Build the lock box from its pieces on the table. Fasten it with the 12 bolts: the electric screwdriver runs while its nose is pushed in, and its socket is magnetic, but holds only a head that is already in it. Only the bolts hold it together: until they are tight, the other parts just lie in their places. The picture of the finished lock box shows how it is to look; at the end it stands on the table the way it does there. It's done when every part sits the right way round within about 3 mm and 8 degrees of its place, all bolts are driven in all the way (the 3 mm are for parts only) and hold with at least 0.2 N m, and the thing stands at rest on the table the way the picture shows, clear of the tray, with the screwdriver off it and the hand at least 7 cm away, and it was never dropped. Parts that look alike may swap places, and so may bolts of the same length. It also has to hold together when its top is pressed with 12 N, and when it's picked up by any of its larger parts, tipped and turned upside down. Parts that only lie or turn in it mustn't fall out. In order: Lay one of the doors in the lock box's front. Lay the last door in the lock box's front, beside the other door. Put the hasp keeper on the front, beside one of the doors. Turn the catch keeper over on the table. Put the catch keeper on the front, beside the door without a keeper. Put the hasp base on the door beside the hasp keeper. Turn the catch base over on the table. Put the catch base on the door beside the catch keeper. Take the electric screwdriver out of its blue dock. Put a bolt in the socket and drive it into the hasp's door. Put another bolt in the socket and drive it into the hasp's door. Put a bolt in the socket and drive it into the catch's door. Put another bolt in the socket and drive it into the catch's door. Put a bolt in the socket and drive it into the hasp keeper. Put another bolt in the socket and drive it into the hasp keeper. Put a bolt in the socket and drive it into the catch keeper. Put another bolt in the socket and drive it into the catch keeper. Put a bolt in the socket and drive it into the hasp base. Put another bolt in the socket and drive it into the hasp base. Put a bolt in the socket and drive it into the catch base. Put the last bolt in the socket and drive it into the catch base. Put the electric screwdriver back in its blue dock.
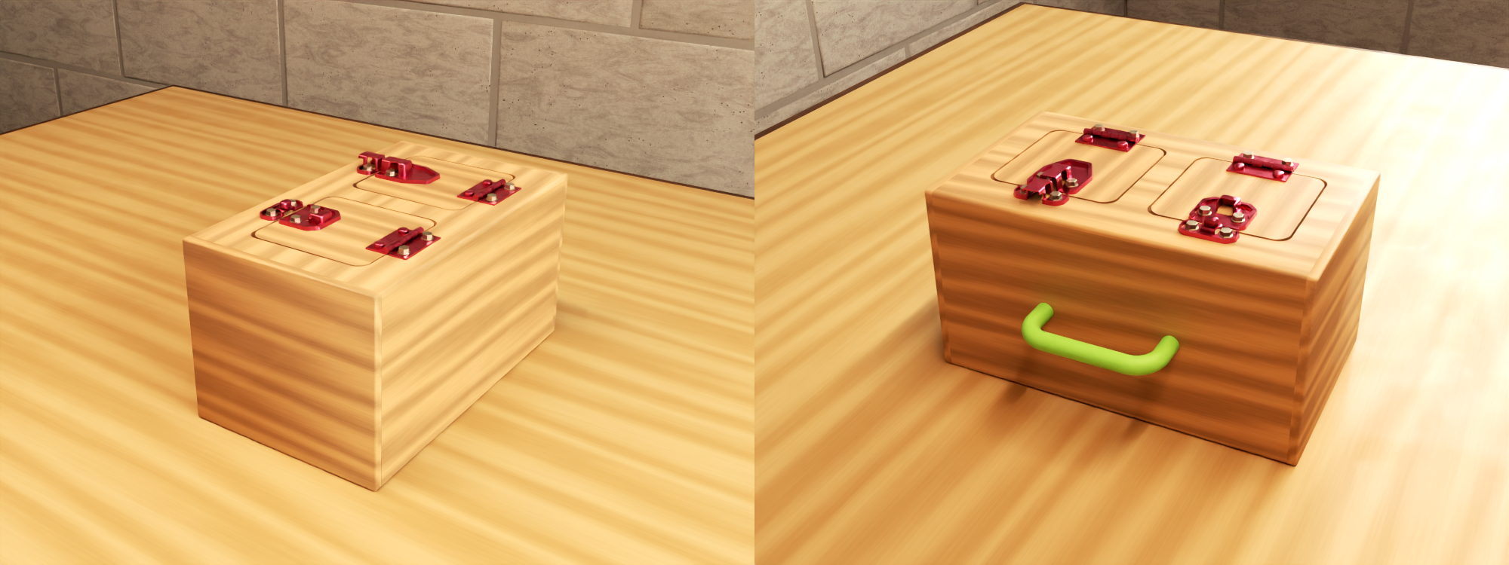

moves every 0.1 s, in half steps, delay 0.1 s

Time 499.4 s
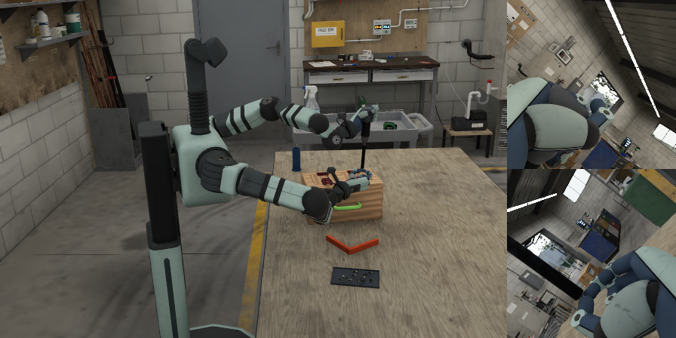C520 R588659676529474592596508472000t515534590i516545591m505538552r492536547e533647583 L603605672595476479486527405000t532447586i517469567m505472563r493476558e508605700

hold
hold
hold
hold
hold
hold
Lr501487482
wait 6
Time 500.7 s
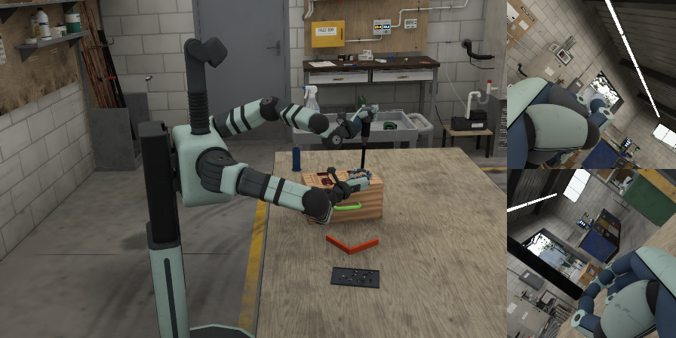C520 R588659676529474592596508472000t515534590i516545591m505538552r492536547e533646583 L603605672595476479486527405000t532447586i517469567m505472563r493476558e508605700

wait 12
Lr500487482
hold
hold
hold
hold
hold
hold
hold
hold
Lt496489494
